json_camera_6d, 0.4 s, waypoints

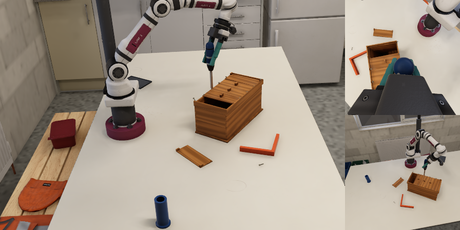R 148 -219 1782, -32 93 18, -60 -35 72, 33. Camera 975, -8 -87 -49
{"arm": {"position": [0.148, -0.219, 1.782], "rotation": [-0.731, -0.128, -0.670, -0.600, -0.346, 0.721], "gripper": 0.033}}

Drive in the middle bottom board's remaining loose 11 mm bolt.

{"arm": {"position": [0.148, -0.215, 1.785], "rotation": [-0.729, -0.124, -0.673, -0.602, -0.352, 0.717], "gripper": 0.000}}
